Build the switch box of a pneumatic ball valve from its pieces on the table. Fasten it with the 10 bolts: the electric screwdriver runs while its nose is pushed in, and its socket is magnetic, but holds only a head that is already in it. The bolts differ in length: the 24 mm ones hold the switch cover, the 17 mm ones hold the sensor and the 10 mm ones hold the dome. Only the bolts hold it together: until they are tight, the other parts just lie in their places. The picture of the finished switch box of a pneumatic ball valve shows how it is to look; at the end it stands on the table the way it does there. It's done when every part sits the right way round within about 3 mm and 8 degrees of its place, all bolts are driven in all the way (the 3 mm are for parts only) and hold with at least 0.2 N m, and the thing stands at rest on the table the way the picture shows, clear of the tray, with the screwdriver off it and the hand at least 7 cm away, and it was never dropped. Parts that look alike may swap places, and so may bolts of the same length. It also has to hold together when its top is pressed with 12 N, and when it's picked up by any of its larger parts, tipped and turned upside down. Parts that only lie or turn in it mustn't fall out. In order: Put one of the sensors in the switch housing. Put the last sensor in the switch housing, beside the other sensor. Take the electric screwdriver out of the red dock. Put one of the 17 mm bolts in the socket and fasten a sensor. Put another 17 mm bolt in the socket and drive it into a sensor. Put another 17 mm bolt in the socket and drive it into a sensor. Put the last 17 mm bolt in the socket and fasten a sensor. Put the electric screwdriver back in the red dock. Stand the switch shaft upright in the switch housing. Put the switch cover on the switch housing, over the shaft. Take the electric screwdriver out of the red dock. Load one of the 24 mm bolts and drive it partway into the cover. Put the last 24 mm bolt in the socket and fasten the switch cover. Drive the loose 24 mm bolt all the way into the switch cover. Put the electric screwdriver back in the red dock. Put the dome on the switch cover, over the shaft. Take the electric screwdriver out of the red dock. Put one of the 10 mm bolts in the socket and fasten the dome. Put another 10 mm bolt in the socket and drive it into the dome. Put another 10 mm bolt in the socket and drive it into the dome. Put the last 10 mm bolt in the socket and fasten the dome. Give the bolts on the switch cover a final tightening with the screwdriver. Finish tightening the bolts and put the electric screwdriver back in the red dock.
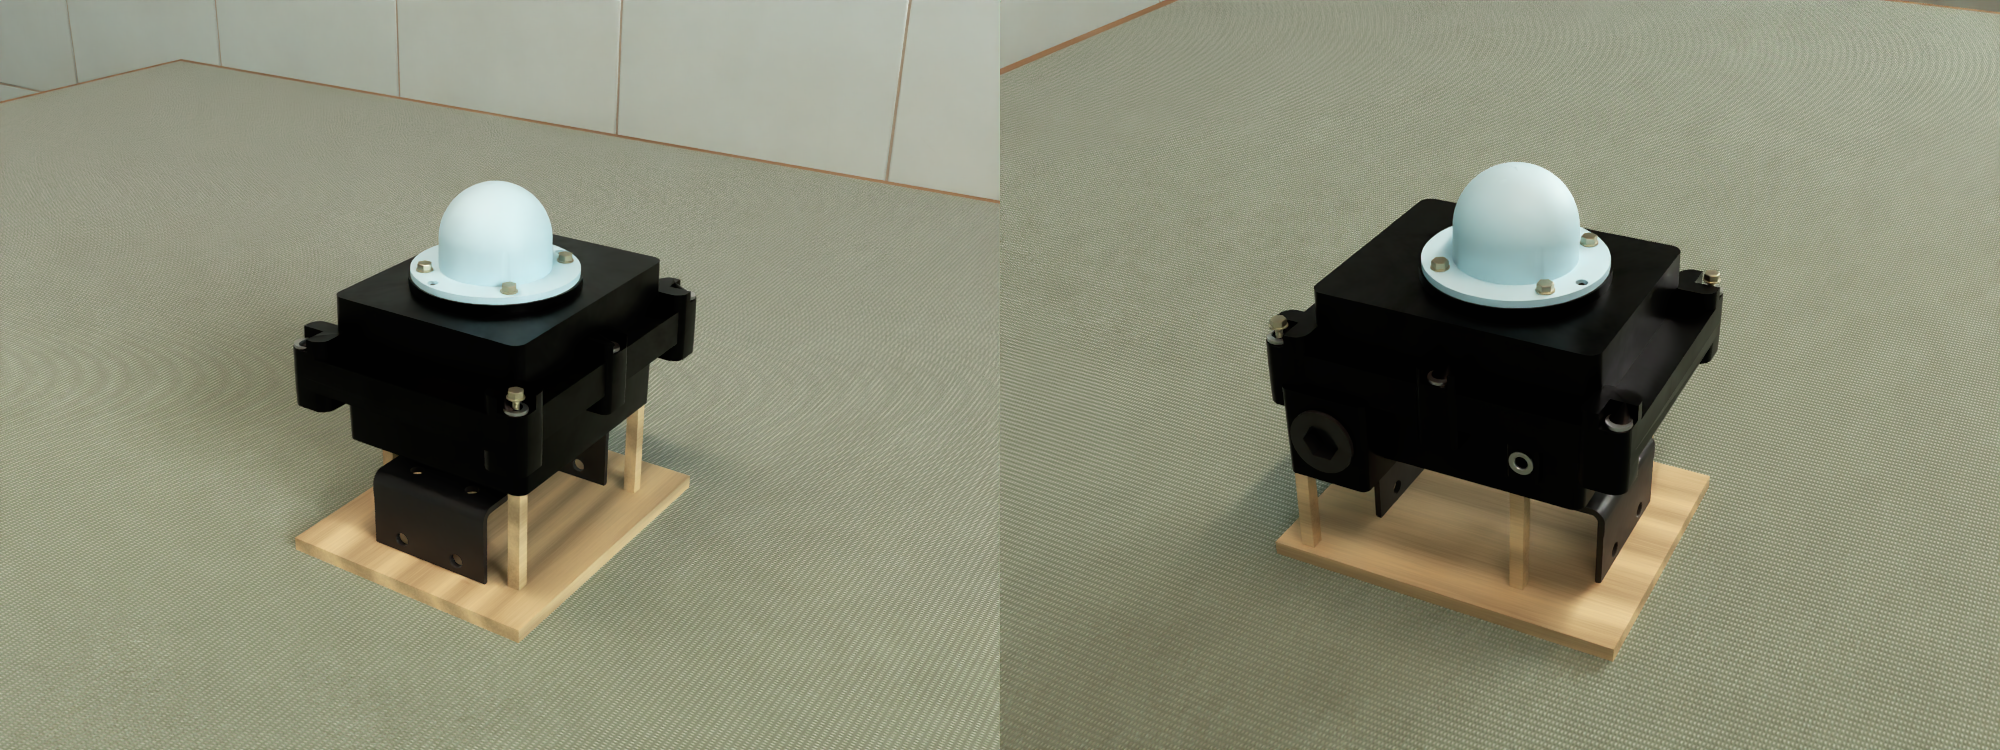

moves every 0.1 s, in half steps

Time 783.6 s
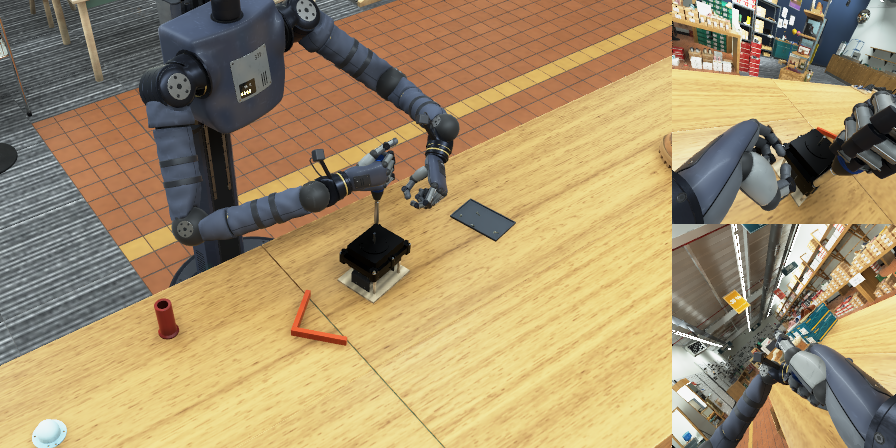C542 R526782634541501591590481460000t567594579i522539576m505536574r489534572l472542575e409814600 L540811618429561465455501590004t518467607i518439608m506457574r490460566l479461560e535797730

hold
Re501522535
R500514500
hold
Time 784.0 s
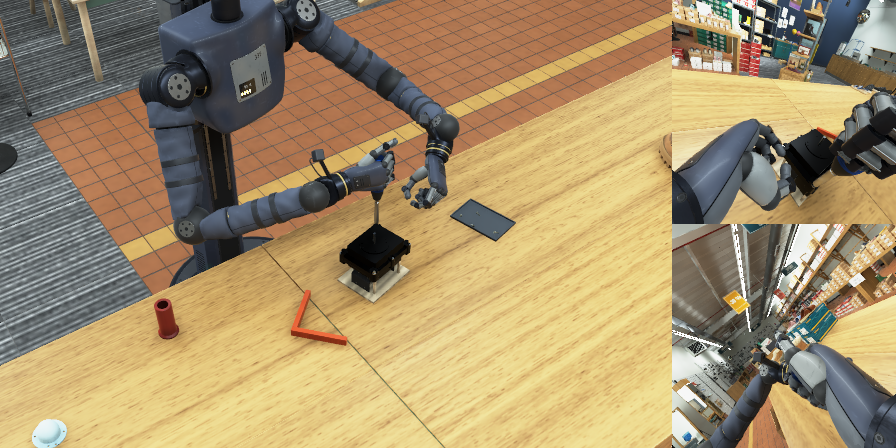C542 R526783634541501591590481460000t567594579i522539576m505536574r489534572l472542575e409815603 L540811618430561465455501590004t518467607i518439608m506457574r490460566l479461560e535797730

hold
hold
R502514499
hold
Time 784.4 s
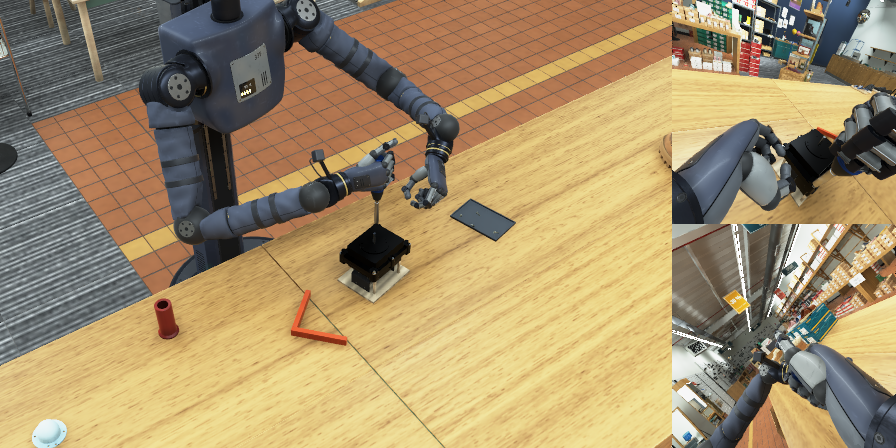C542 R526783634541501591590481460000t567594579i522539576m505536574r489534572l472542575e409815603 L540811618429561465455501590004t518467607i518439608m506457574r490460566l479461560e535797730

hold
hold
R502514499
R502516499
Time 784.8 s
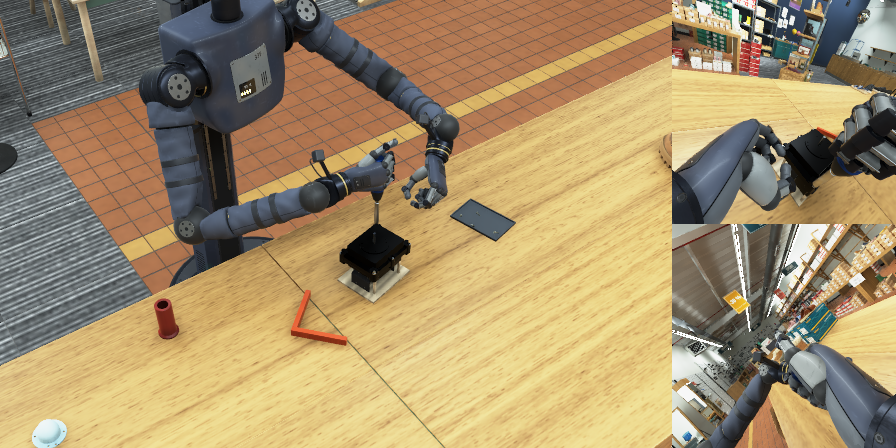C542 R526783634541501591590481460000t567594579i522539576m505536574r489534572l472542575e409815603 L540811618429561465455501590004t518467607i518439608m506457574r490460566l479461560e535797730

hold
hold
hold
hold
